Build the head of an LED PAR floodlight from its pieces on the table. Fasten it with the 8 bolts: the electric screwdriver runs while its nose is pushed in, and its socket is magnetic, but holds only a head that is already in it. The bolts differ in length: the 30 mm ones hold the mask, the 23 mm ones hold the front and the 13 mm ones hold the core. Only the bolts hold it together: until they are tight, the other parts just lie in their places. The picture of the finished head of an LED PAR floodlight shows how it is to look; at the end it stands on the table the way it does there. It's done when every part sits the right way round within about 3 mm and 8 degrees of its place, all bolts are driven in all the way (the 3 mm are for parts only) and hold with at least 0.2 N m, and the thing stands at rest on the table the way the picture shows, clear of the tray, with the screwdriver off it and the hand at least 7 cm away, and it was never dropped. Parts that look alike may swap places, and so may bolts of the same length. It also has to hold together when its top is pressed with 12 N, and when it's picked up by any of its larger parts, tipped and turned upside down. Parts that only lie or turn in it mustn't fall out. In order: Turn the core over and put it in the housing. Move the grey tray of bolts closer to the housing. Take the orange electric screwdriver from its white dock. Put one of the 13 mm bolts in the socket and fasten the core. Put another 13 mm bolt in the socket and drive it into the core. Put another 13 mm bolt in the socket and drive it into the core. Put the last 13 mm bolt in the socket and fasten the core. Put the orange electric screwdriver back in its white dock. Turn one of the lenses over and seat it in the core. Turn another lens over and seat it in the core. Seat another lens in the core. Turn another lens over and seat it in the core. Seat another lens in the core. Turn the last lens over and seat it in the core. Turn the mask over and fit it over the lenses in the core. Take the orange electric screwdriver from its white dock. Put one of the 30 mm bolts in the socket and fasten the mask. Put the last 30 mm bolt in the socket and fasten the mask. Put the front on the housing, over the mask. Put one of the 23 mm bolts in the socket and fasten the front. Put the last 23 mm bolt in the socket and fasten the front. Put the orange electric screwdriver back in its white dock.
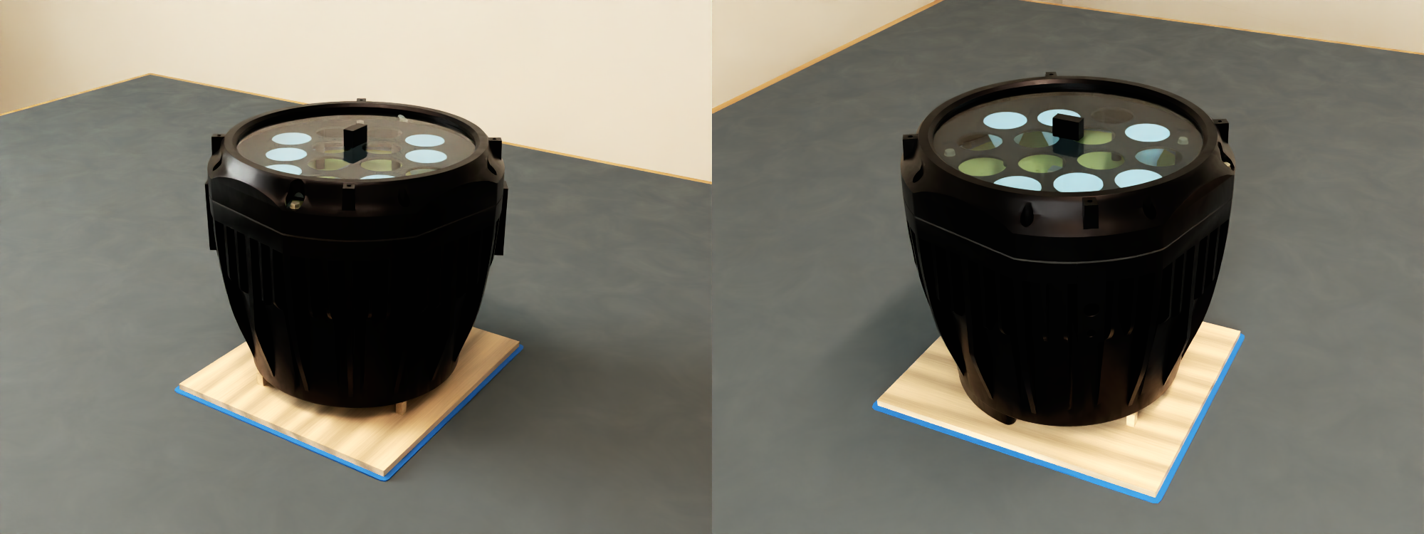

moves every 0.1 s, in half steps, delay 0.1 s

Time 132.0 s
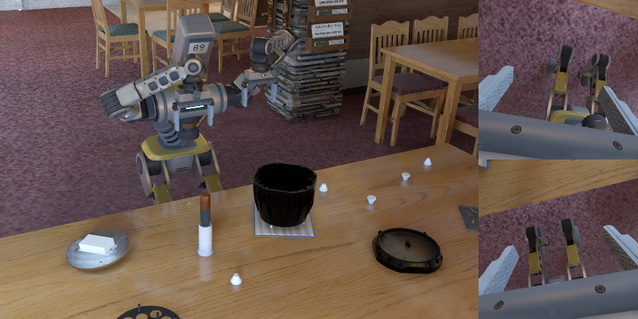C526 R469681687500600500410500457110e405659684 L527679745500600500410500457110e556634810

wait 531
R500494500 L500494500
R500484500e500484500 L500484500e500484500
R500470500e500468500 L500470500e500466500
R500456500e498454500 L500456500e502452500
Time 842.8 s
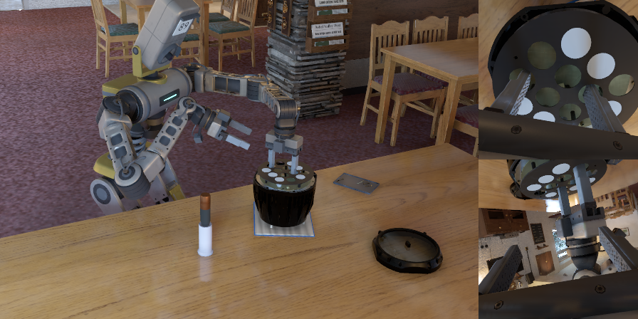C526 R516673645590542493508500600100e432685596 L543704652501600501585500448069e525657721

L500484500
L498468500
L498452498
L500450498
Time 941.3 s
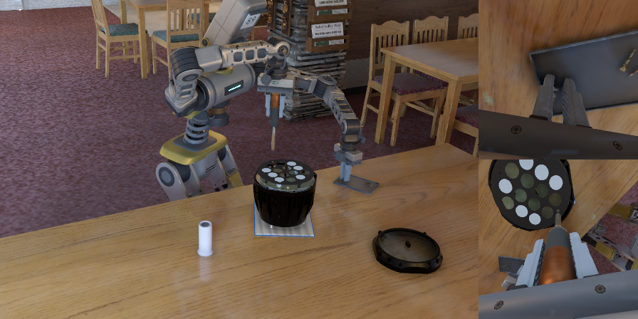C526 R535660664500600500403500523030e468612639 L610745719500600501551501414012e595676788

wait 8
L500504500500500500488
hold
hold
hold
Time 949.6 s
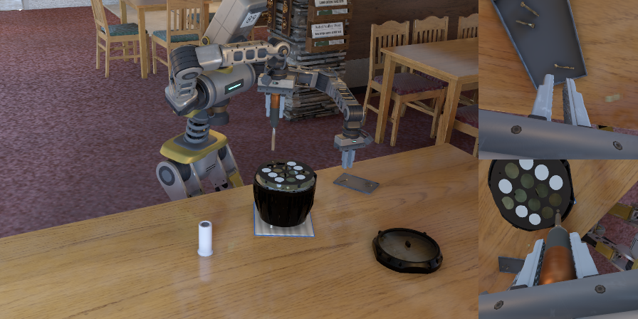C526 R535660664500600500403500523030e468611639 L611731717499600500404499471014e596668787

L498498500500562500500
L496500499500564500500e502492500
L496500499500564500500
L498500500500562500500
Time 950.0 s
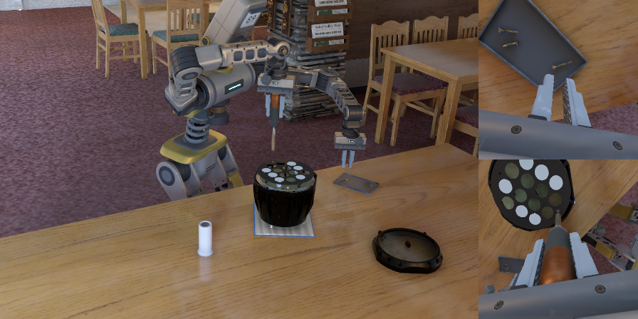C526 R535660664500600500403500523030e468612640 L610731716500600500402500518014e597668787

L498502500500562500500
L496506499500562500500
L496508497500562500500
L496512497500558500500
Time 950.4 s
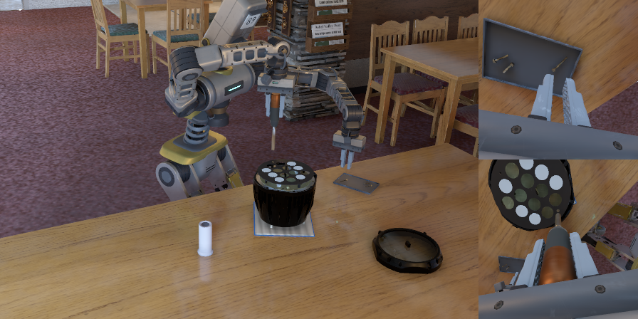C526 R535660664500600500403501523030e468612640 L610731716500600500420499561014e596668786

L498518500500548500500e500502498
L498522500498538500500
L498522498498526500500
L500520500500516500500
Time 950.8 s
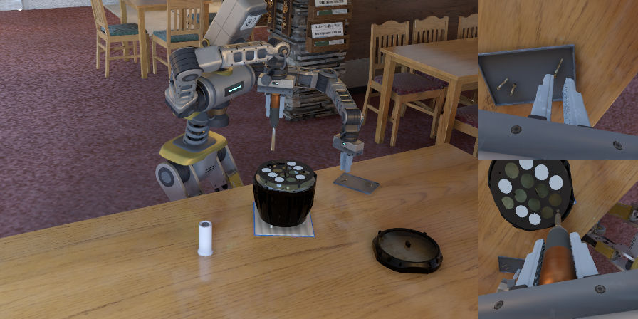C526 R535660664500600500403500523030e468612640 L609735716500600500443500582014e596669786

L500518500
L500512500500502500500
hold
hold
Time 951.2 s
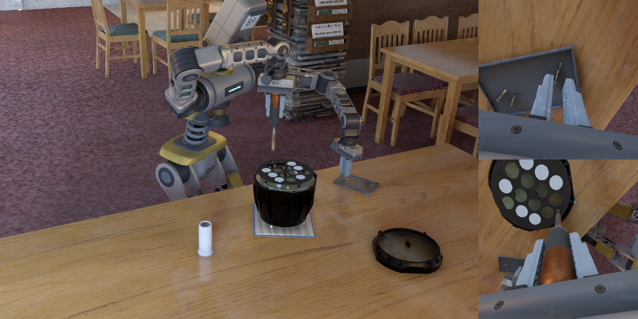C526 R535660664500600500403500523030e468612640 L609739716500600500450500586014e596671786

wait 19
L500502502
L500504500500502500500
L498510500500504500495
L498516498500506500500
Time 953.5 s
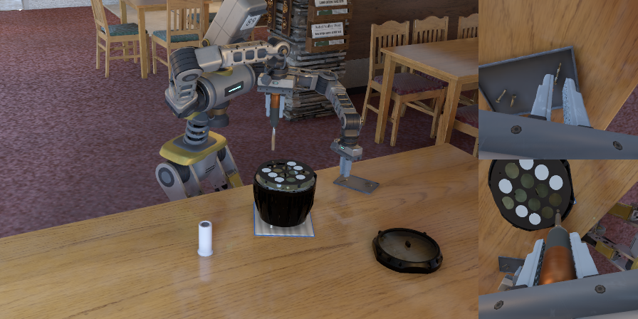C526 R535660664500600500403500523030e468612640 L609739716500600500450500587014e596671786

L498520498500506500500
L498520498500504500500
L498518498500504500500
L500516498
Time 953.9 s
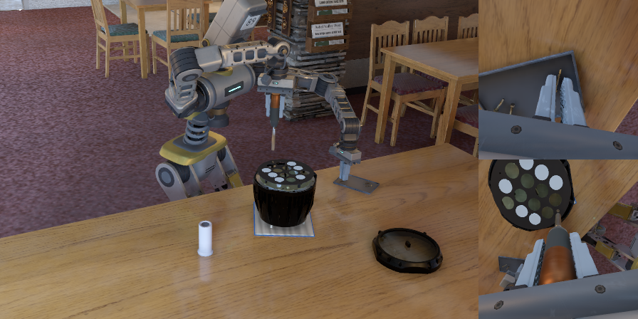C526 R535660664500600500403500523030e468612640 L609743715500600500454500589008e596673785

L500512500
L500508500
L500504500
hold
hold
